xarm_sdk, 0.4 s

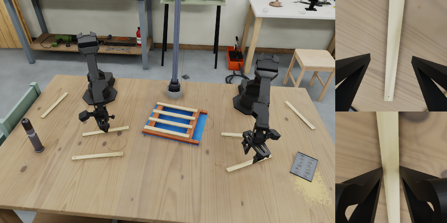R 372 -343 18, -1 0 -100, 95 32 -1, 21. L 520 396 57, 0 -1 -100, -89 -45 0, 56. Camera 1300 84 1005, -74 -7 -66, -10 100 0
right.set_servo_cartesian([372.2, -343.5, 17.8, -179.3, 0.0, 108.9])
right.set_gripper_position(268)
left.set_servo_cartesian([520.2, 395.9, 57.4, 179.8, -0.5, -63.1])
left.set_gripper_position(721)

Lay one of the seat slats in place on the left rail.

right.set_servo_cartesian([373.4, -344.4, 25.3, -178.9, 0.4, 108.9])
right.set_gripper_position(212)
left.set_servo_cartesian([520.4, 395.9, 57.5, 179.8, -0.5, -63.1])
